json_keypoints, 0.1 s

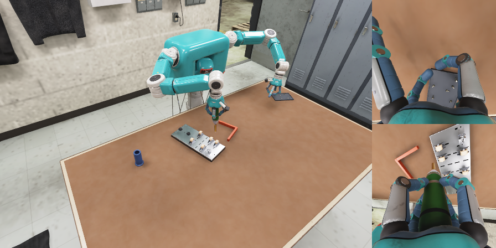R 490 -291 231, -6 16 -99, -81 -59 -4, 28, tips 0 -21 122, 22 0 122, 0 20 123, -19 0 122. L 434 387 53, 5 -20 -98, -95 -30 1, 10, tips 0 11 111, 96 0 108, 0 -12 111, -97 0 108. Base. Camera 1071 -954 895, -60 48 -65, 63 78 0
{"right": {"points": [497.3, -309.3, 349.0, 509.2, -276.6, 231.8, 470.7, -304.6, 229.7], "thumb": [0.0, -21.4, 121.6], "index": [21.6, 0.0, 122.0], "middle": [0.0, 19.6, 123.0], "ring": [-19.3, 0.0, 121.9]}, "left": {"points": [427.1, 411.3, 170.7, 419.4, 382.2, 53.6, 447.7, 391.2, 53.2], "thumb": [0.0, 11.4, 111.2], "index": [96.2, 0.0, 108.4], "middle": [0.0, -11.7, 111.0], "ring": [-96.5, 0.0, 108.3]}, "base": [0.0, 0.0, 0.000]}

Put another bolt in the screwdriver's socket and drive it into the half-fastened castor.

{"right": {"points": [494.9, -333.1, 345.8, 502.4, -315.2, 226.3, 480.1, -339.2, 225.8], "thumb": [0.0, 10.1, 99.6], "index": [-21.4, -5.0, 85.0], "middle": [1.0, -21.5, 88.9], "ring": [21.7, -5.0, 86.9]}, "left": {"points": [436.3, 450.5, 166.0, 425.6, 432.2, 46.9, 453.3, 442.6, 46.5], "thumb": [0.0, 11.6, 111.3], "index": [96.8, 0.0, 108.8], "middle": [0.0, -11.0, 111.0], "ring": [-96.0, 0.0, 108.8]}}
